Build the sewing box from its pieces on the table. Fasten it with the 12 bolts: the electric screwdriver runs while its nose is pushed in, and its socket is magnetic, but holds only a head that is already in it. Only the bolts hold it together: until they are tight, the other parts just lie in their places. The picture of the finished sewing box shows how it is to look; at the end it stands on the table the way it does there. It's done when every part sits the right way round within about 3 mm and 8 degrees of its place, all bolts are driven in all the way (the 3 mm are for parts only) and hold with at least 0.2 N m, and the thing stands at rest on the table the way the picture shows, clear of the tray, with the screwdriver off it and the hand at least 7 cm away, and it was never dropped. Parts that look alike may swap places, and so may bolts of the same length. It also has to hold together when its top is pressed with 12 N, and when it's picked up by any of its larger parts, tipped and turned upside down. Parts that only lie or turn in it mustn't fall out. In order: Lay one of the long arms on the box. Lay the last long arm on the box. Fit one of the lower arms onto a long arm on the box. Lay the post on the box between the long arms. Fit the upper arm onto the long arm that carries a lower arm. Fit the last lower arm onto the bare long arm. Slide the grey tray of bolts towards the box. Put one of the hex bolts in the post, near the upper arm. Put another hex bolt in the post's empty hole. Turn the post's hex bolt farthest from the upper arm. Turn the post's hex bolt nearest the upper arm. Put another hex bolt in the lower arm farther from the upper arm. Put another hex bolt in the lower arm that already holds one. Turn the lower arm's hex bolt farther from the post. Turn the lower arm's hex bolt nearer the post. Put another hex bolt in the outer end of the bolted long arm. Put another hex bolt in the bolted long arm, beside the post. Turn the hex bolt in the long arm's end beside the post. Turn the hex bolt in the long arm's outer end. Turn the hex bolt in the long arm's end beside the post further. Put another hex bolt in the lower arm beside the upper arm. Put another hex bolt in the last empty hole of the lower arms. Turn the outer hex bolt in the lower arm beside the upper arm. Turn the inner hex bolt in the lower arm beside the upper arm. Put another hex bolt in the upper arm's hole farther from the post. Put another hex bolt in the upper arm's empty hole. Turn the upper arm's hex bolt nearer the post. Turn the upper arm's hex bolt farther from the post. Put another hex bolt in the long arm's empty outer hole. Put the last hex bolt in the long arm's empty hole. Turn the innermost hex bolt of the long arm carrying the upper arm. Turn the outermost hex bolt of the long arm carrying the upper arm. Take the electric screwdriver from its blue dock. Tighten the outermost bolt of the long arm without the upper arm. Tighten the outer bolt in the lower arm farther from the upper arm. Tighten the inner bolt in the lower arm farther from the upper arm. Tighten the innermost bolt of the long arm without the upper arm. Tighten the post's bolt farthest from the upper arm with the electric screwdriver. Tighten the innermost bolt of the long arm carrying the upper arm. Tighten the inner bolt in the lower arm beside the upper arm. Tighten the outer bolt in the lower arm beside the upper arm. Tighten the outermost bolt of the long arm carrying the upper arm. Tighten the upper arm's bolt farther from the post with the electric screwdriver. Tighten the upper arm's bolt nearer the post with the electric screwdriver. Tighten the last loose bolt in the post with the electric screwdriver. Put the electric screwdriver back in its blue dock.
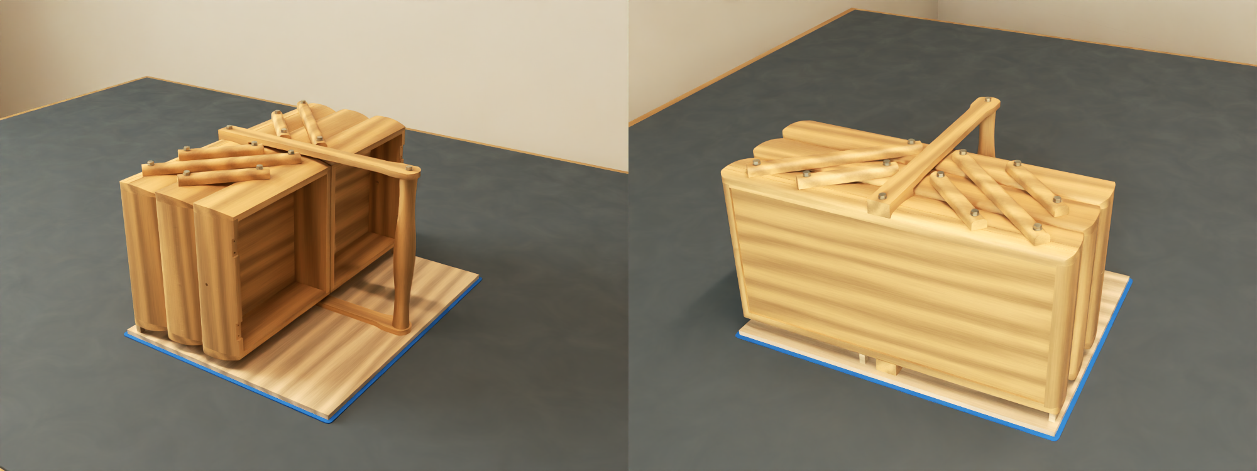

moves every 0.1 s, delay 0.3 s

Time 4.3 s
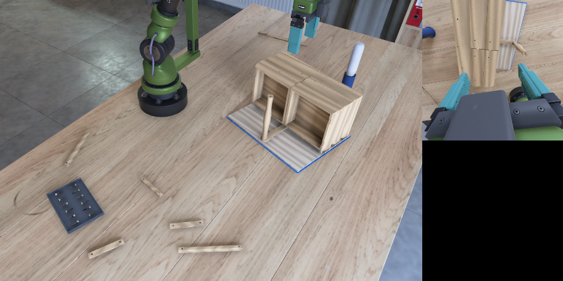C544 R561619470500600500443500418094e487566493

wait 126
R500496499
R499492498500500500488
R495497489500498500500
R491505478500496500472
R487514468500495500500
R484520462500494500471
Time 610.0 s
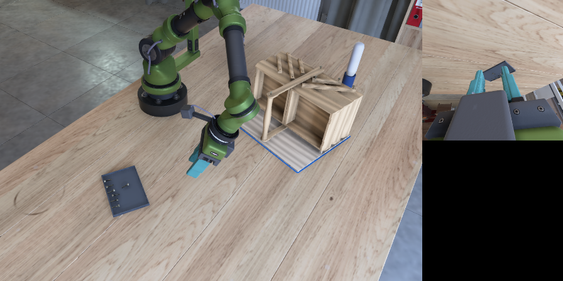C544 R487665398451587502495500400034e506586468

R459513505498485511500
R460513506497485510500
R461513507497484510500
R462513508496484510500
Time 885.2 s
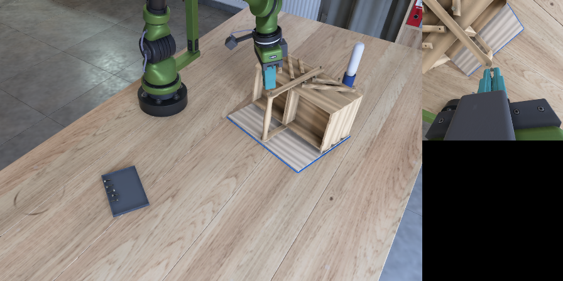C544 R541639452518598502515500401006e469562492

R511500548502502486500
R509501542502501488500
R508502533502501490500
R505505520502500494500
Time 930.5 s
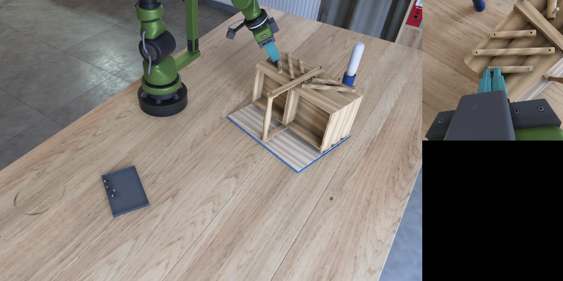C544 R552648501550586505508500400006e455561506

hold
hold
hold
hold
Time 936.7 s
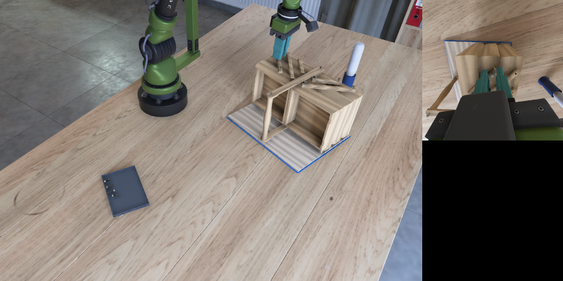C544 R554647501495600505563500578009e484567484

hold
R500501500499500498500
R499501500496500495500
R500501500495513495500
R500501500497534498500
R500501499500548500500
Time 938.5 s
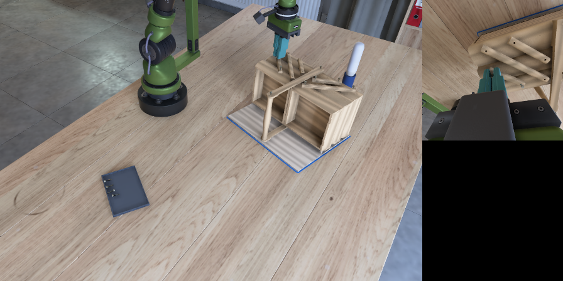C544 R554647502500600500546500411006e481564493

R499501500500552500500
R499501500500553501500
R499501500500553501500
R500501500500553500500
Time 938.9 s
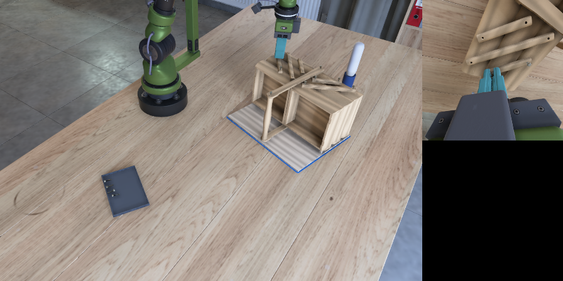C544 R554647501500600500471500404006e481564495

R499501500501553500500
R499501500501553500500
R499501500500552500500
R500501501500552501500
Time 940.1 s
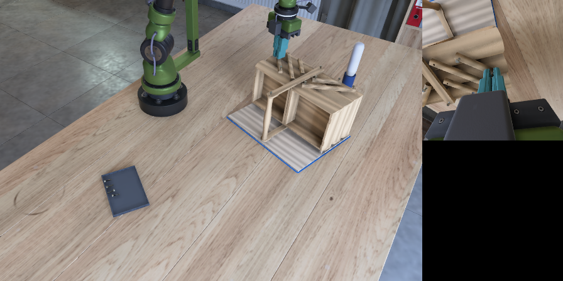C544 R554647502500600501451499587006e481564498

hold
R500500500500500500500
hold
R501499500500486500500
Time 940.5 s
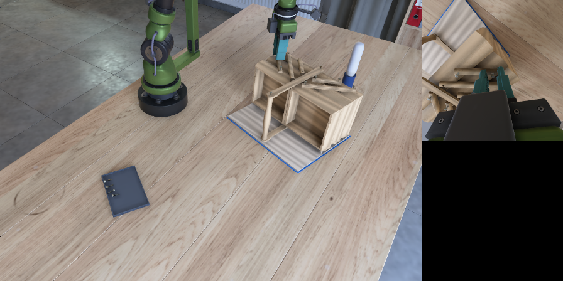C544 R554647502500600501484499599020e481564499

R501499500500465500500
R500499500500452500500
R500500500500448500500
R500500500500447500500e500500494
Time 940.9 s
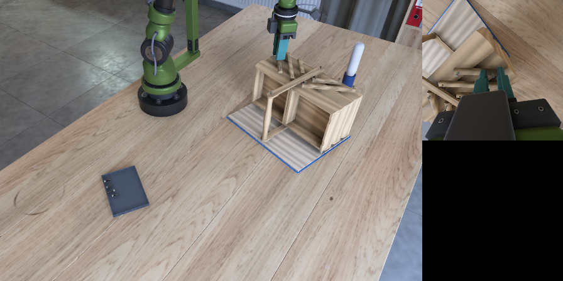C544 R554647502500600501477499597020e481564499

R500500500500447500500
R500500500500448500500
R500500500500447500500
R500500500500447500500
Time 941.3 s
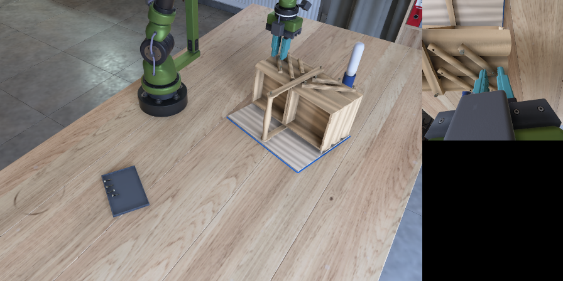C544 R554647502500600501417499556020e481564497

R500500500500447500500
R500500500500448500500
R500500501500448500500
R500500500500447500500
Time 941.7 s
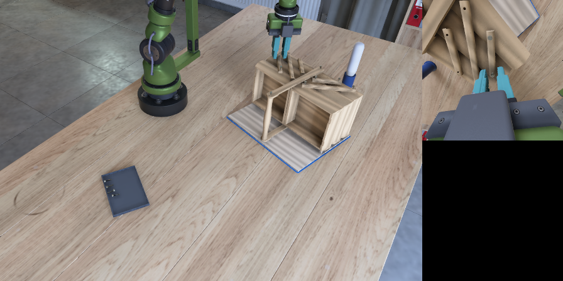C544 R554647501499600500402500482020e481564496

R500500500500447500500
R500500500500447500500
R500499501500447500500
R500500500500448500500
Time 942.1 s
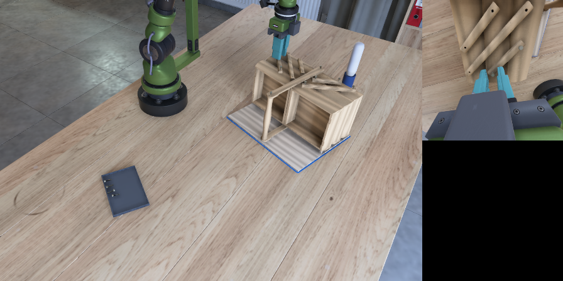C544 R554647502499600500442500418020e481564495

R500500500500448500500
R500500500500447500500
R500500500500447500500
R500500500500447500500
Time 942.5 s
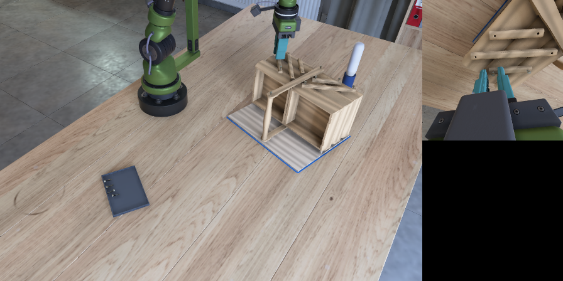C544 R554647502500600500516500401020e481564494

R500500500500448500500e500501493
R500500500500448500500
R500500500500447500500
R499500500500447499500
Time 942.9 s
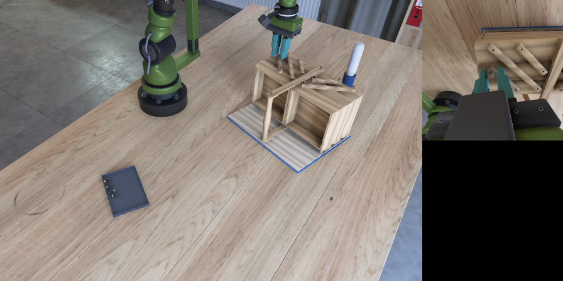C544 R554647502500600500581500441020e481564492

R499500500500447499500
R500500500499447500500
R501500500499448500500
R501500500500461500500
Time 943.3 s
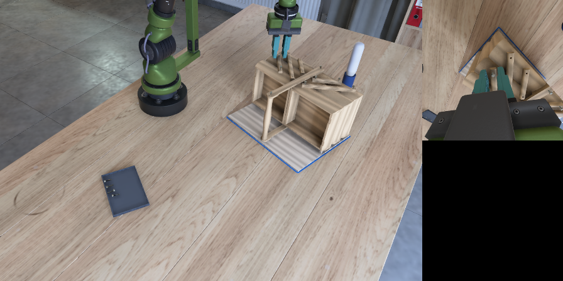C544 R554647502500600500599500514020e481565489

R500500500500482500500
R500500500500496500500
hold
hold
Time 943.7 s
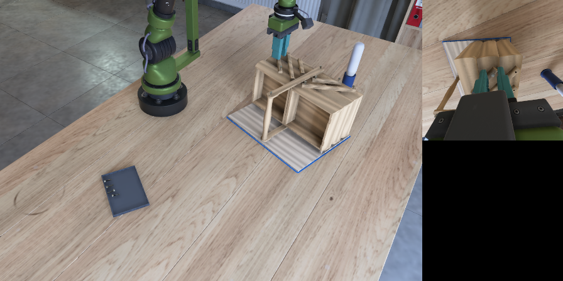C544 R554647502500600500566500575020e481565487

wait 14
R501499499500500500480
hold
R500500499
hold
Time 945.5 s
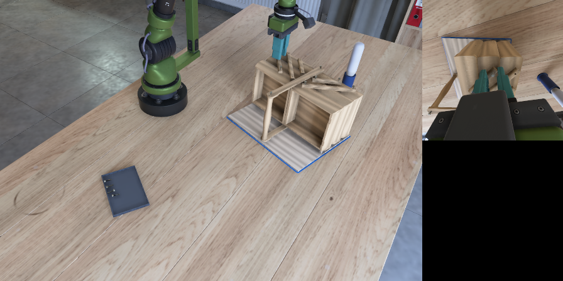C544 R554647502500600500563500578020e481565487

hold
hold
R500500500500502500500
R500501500500520500500
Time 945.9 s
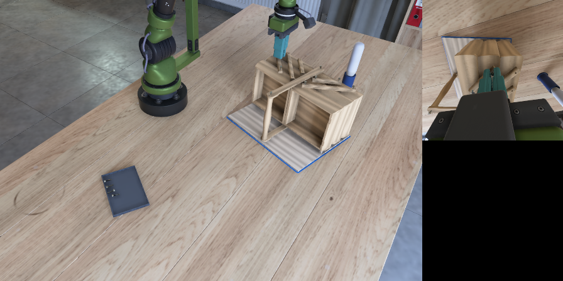C544 R554647501500600500563500578006e481565487

R500501500500541500500
R500501500500553500500
R500501500500555500500
R500501500500555500500
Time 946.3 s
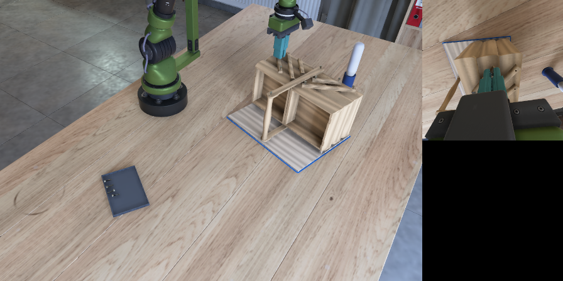C544 R554647501500600500577500563006e481565488

R500501500500555500500
R500501500500555499500
R500501500500555499500
R500501500500555500500
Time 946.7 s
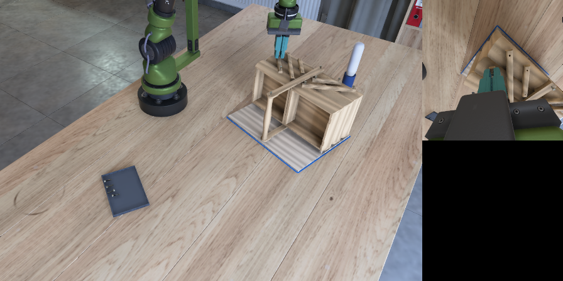C544 R554647501500600500599500488006e481565490

R501501500501555500500
R501501500500555500500
R501500499500555500500
R501500500500555499500
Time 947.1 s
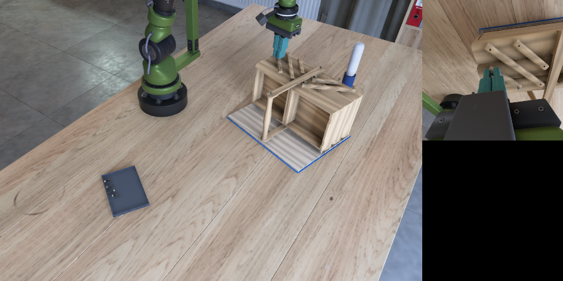C544 R554647501500600500560500420006e481564493

R500499500500556499500
R501499500500555500500
R501499499500555500500
R501499499500555500500
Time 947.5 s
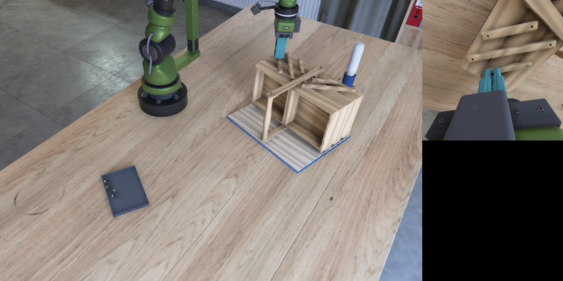C544 R554647501499600500482500402006e481564494

R500499499499553499500
R500499499499535499500
R500499499500514500500
hold
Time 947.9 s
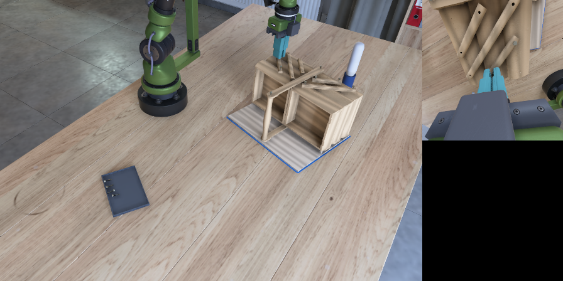C544 R554647502499600501417500445006e481564496

hold
hold
hold
hold
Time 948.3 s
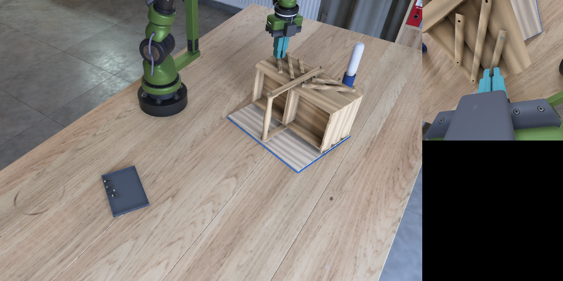C544 R554647502499600501407500464006e481564496

hold
hold
R500498499
hold
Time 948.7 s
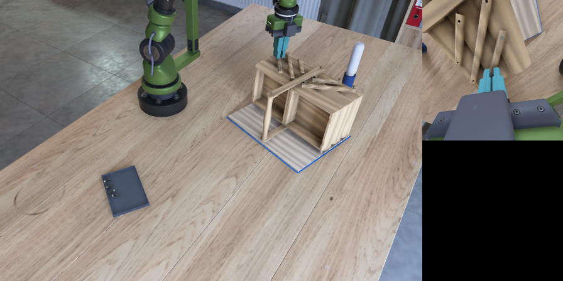C544 R554647502499600501407500464006e481564496

hold
hold
hold
hold
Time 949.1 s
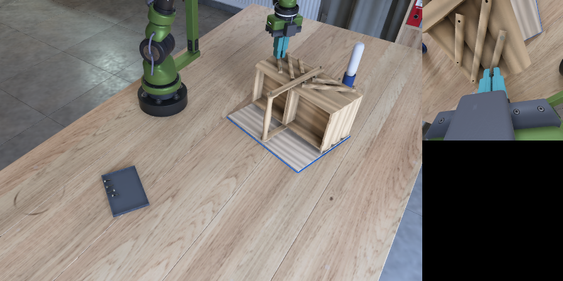C544 R554647502499600501407500464006e481564496

hold
hold
hold
R500498499499500500514
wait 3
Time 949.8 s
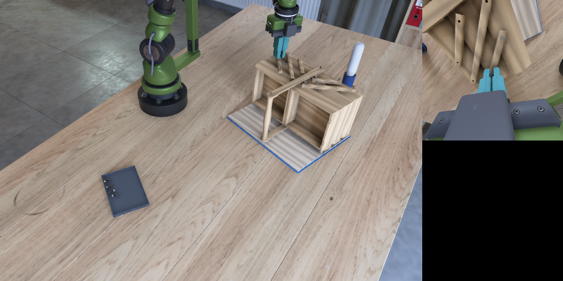C544 R554647502499600501407500465006e481564496

hold
hold
hold
hold
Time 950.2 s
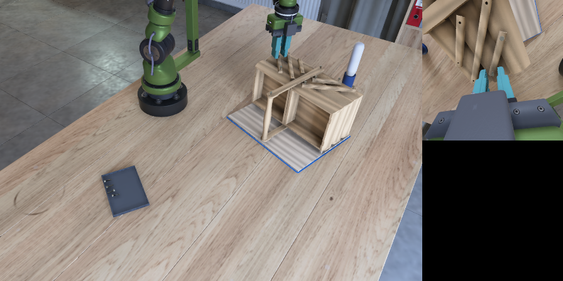C544 R554646501499600500406500465020e481564496

hold
R500500500
hold
hold
